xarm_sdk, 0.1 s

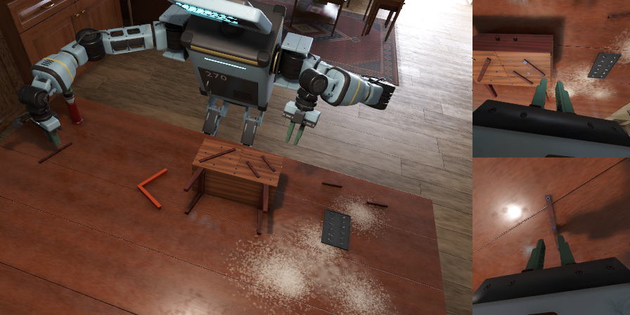R 574 -543 68, -1 3 -100, -29 -96 -2, 26. L 406 329 253, 34 -5 -94, 17 99 0, 18. Base. Camera 1271 324 1019, -67 -14 -73, -30 95 9
right.set_servo_cartesian([573.8, -542.6, 67.5, -178.7, 1.0, -16.7])
right.set_gripper_position(200)
left.set_servo_cartesian([405.8, 329.1, 253.0, 179.7, 20.3, 170.1])
left.set_gripper_position(142)
base.move(0.0, 0.0, 0.0)

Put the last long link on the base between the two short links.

right.set_servo_cartesian([579.2, -556.7, 49.6, -180.2, 0.2, -17.4])
left.set_servo_cartesian([405.5, 329.1, 252.7, 179.7, 20.3, 170.1])
